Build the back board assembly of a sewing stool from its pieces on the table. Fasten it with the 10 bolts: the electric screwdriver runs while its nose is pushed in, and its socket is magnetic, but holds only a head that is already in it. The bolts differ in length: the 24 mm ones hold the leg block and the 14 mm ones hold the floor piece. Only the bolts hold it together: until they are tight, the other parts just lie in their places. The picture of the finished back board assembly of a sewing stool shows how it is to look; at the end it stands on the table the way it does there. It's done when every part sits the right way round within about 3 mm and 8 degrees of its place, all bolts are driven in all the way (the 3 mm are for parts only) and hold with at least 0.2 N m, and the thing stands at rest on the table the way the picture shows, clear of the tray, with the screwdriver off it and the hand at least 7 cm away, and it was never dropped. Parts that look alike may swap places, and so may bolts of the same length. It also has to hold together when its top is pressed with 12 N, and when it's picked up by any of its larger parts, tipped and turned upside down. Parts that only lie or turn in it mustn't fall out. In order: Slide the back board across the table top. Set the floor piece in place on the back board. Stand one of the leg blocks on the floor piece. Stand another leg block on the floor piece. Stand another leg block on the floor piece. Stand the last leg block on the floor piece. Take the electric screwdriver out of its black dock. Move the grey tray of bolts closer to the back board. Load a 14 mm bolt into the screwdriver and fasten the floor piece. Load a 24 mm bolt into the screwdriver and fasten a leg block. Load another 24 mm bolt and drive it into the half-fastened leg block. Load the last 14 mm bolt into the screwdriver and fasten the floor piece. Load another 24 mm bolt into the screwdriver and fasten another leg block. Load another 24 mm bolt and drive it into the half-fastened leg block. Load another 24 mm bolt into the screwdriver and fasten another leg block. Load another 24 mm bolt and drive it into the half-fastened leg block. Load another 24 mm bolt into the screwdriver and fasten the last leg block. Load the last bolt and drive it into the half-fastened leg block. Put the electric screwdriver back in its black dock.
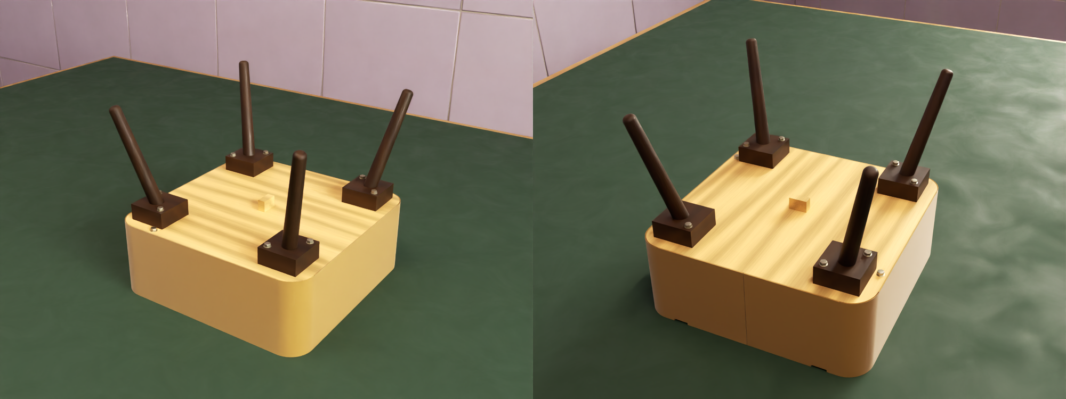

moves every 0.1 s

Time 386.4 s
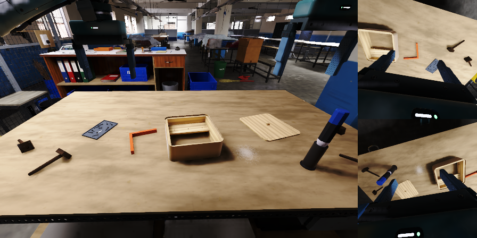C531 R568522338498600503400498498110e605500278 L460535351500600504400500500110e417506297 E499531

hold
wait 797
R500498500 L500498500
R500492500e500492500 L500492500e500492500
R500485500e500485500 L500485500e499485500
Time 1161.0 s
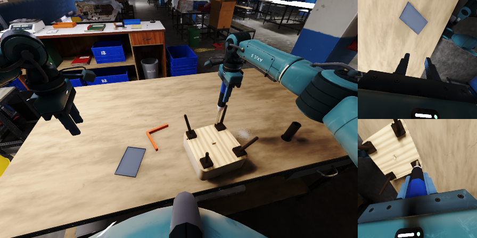C543 R550592383502600502487498599032e572540311 L426586334497600499529500404040e375546276 E502543

hold
hold
hold
R500507500
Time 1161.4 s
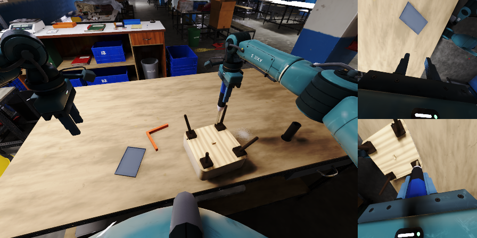C543 R550593383502600502487498599032e572540311 L426586334497600499529500404040e375546276 E502543

hold
hold
hold
hold
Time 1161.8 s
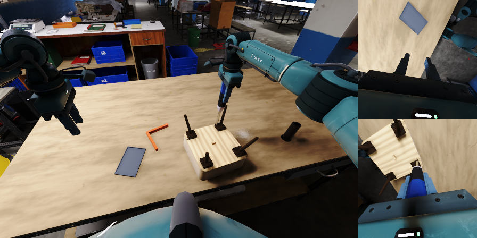C543 R550593383502600502487498599032e572540311 L426586334497600499529500404040e375546276 E502543

hold
hold
hold
R500507500
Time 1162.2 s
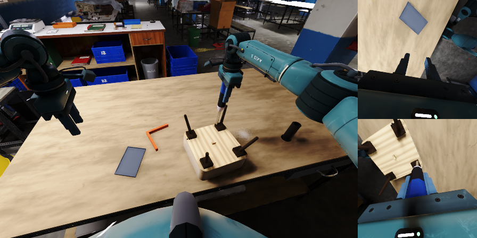C543 R550593383502600502487498599032e572540311 L426586334497600499529500404040e375546276 E502543

hold
hold
hold
hold
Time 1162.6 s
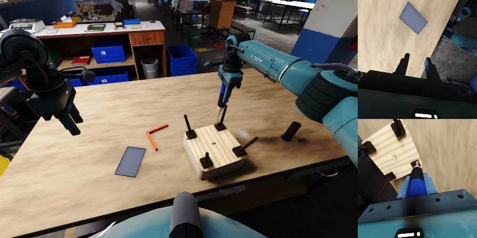C543 R550593383502600502487498599032e572540311 L426586334497600499529500404040e375546276 E502543

hold
R500507500
hold
hold
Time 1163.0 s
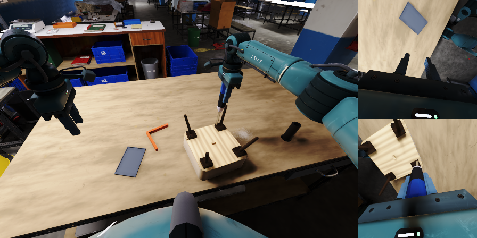C543 R550593383502600502487498599032e572540311 L426586334497600499529500404040e375546277 E502543

hold
hold
hold
R500507500
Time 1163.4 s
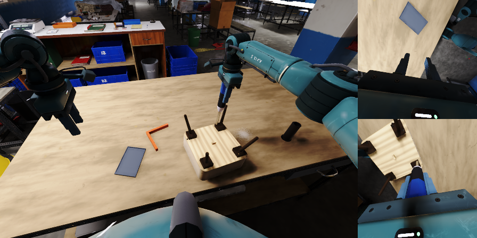C543 R550593383502600502486498599032e572540311 L426586334497600499529500404040e375546277 E502543

hold
hold
hold
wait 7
Re502499500
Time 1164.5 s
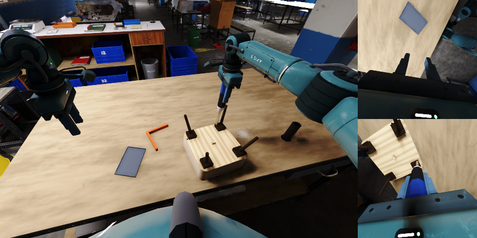C543 R550593383502600502487498599032e572540311 L426586334497600499529500404040e375546277 E502543

Le499498499
hold
hold
hold
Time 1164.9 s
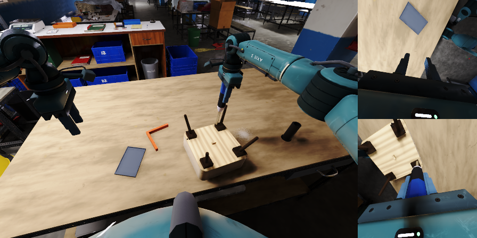C543 R550593383502600502487498599032e572539311 L426585334497600499529500404040e375545276 E502543

hold
hold
hold
hold
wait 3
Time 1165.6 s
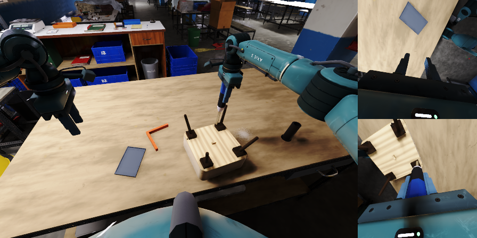C543 R550593383502600502487498599032e572539311 L426585334497600499529500404040e375545276 E502543

hold
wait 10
R500504500500497500500
R500501500500494500500
R501485501500494500500
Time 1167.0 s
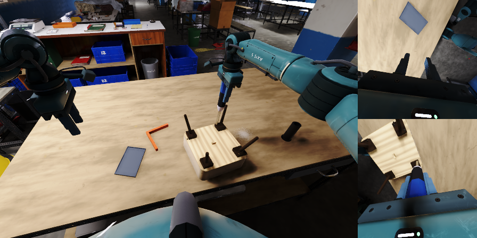C543 R549592383502600502481498598032e572539310 L426585334497600499529500404040e375545276 E502543

R502465501
R501452500
R500450499
R500456499
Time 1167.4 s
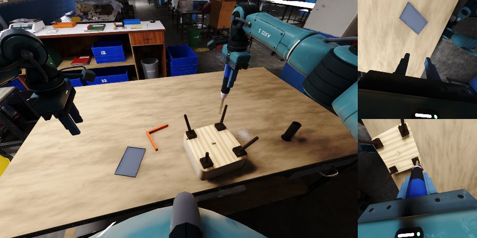C543 R550573383502600503480498598032e570530310 L426585334497600499529500404040e375545276 E502543

R501462499
R500472499
R499482499
R499491500
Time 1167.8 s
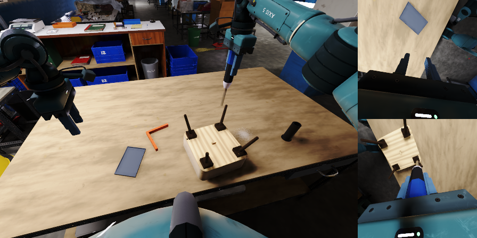C543 R550562383502600502480498598032e566523310 L426585334497600499529500404040e375545276 E502543

hold
hold
hold
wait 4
R501499499
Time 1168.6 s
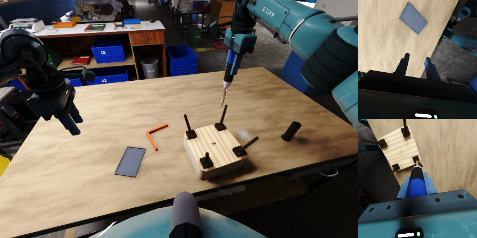C543 R550562383502600502480498598032e565523310 L426586334497600499529500404040e375545276 E502543

R505500497
R511501495
R521503490499501500500
R530506485499502501500
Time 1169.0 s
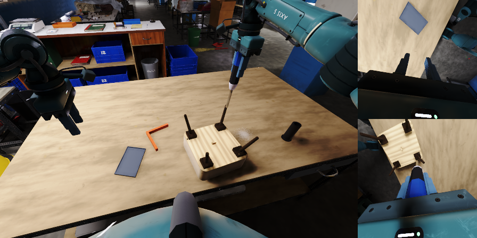C543 R557564380502600502481499598032e573524308 L426586334497600499529500404040e375545276 E502543

R538508481500503501500
R542509480
R543509480500502500500
R542510481499502500500
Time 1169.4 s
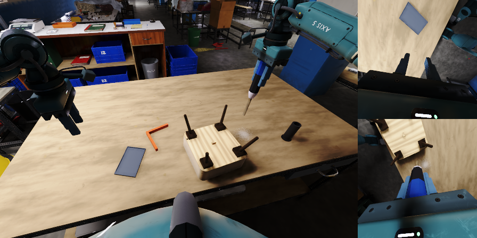C543 R575568371502600502484498599032e595528301 L426586334497600499529500404040e375545276 E502543

R539508483499502500500
R532506485500502500500
R522503490
R513502494
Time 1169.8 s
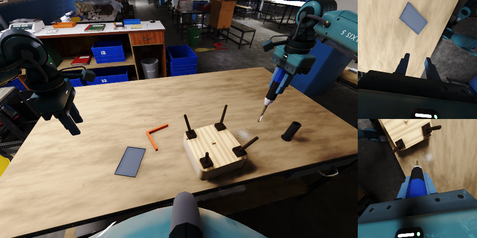C543 R587571365502600502486498599032e606530294 L426585334497600499529500404040e375545276 E502543

hold
R501499499
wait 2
R500499500
B500498502
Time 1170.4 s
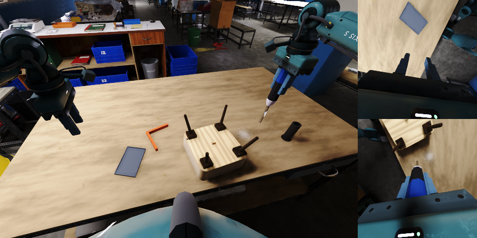C543 R588571365502600502486498599032e607531293 L426586334497600499529500404040e375545276 E502543

B501493507
R500499500 B502486514
B504480521
B505475527
